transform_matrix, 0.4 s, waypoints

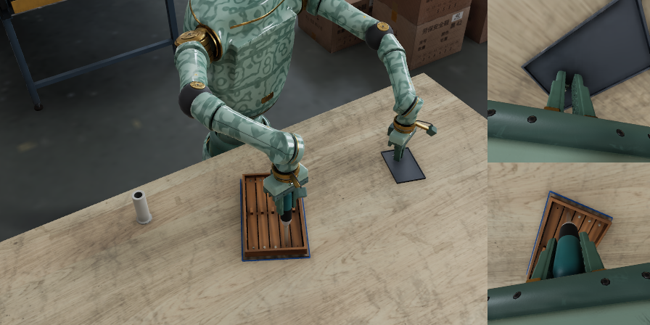R 620 -399 193, 0 0 -100, -14 -99 0, 31. L 627 130 15, 0 -2 -100, 18 -98 1, 11. Base. Camera 1344 -1165 1374, -54 47 -69, 69 72 -5
right matrix: 0.991 -0.135 0.004 0.620 -0.135 -0.991 0.002 -0.399 0.003 -0.002 -1.000 0.193; gripper: 0.031
left matrix: 0.984 0.179 -0.004 0.627 0.179 -0.984 -0.015 0.130 -0.006 0.014 -1.000 0.015; gripper: 0.011
base: 0.000 0.000 0.000

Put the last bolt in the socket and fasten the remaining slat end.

right matrix: 0.991 -0.135 0.003 0.620 -0.135 -0.991 0.001 -0.398 0.003 -0.001 -1.000 0.194; gripper: 0.000
left matrix: 0.984 0.179 -0.003 0.624 0.179 -0.984 -0.016 0.130 -0.006 0.015 -1.000 0.024
